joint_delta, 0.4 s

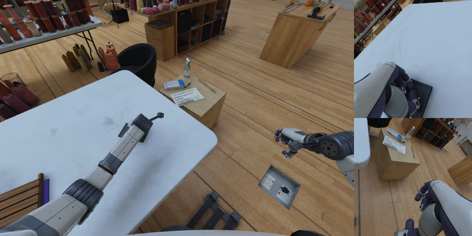R joints -26 53 23 118 50 -62 11, 419 -449 129, 0 0 -100, 100 0 0, 26, tips 16 18 107, 16 76 107, 6 44 75, -10 40 66, -21 39 59. L joints 28 11 -35 75 -11 -76 66, 626 172 -4, 3 2 -100, -84 -53 -3, 0, tips 18 -40 104, 19 -55 105, 7 -44 67, -9 -40 60, -21 -39 54. Torso joints 735. Base. Head -3 49. Camera 127 -4 683, 65 -3 -76, -5 -100 0

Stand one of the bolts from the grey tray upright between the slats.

R500500500500500500500499t500500500i500500500m500500500r500500500l500501501 L503502504518504482491500t500497500i500503500m500499496r499499498l500499499 B500500500
